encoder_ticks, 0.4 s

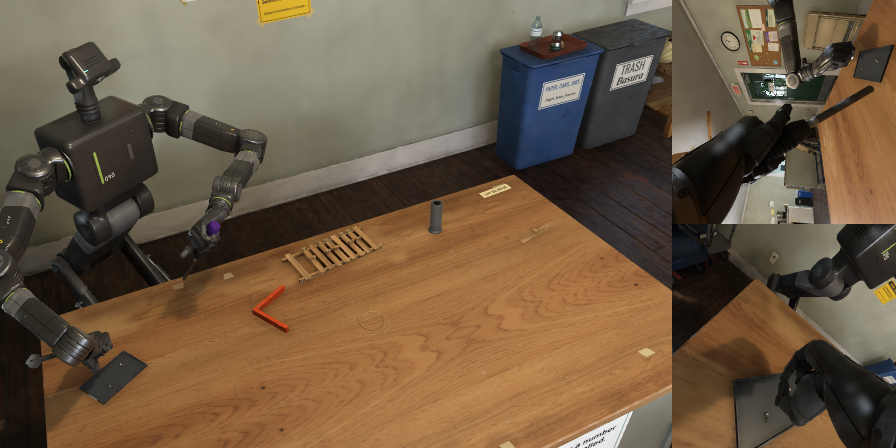R joints 68 54 -75 57 108 -106 -142, 420 -423 810, 1 9 -100, -80 60 5, 0, tips 17 40 107, 19 52 108, 6 45 63, -10 43 56, -22 41 51. L joints 76 21 -74 87 -99 22 121, 581 -117 1026, 71 -44 -55, 28 89 -35, 0, tips 64 -96 79, 21 -29 72, 5 -27 62, -11 -25 57, -29 -45 74. Torso joints 279. Base. Camera 1569 -866 2001, -49 64 -59, 81 58 -5
2816,2665,1193,2692,3280,842,429,0,17,40,107,19,52,108,6,45,63,-10,43,56,-22,41,51,2913,2288,1202,3042,922,2295,3430,0,64,-96,79,21,-29,72,5,-27,62,-11,-25,57,-29,-45,74,279,0,0,2048

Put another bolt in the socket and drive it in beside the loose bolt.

2764,2752,1258,2974,3361,1052,531,0,20,57,95,23,36,96,6,46,63,-10,43,56,-21,41,51,2916,2288,1203,3043,921,2300,3435,0,64,-96,80,22,-29,69,5,-28,61,-11,-26,54,-29,-45,74,278,0,0,2048
